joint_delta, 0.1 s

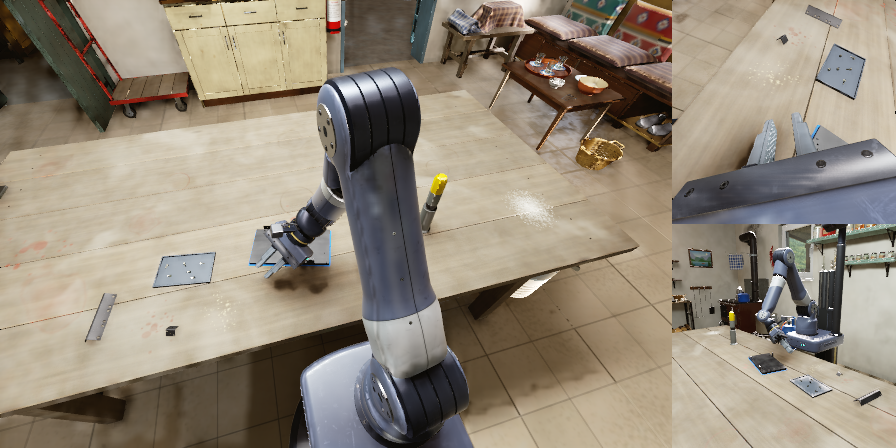R joints -8 42 106 63 57 9, 401 216 67, -14 74 -66, 80 47 37, 23. Torso joints 430. Base. Camera 14 135 689, 60 -16 -78, -25 -97 0

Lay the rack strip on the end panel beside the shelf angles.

R460505465453513429504 B500500500
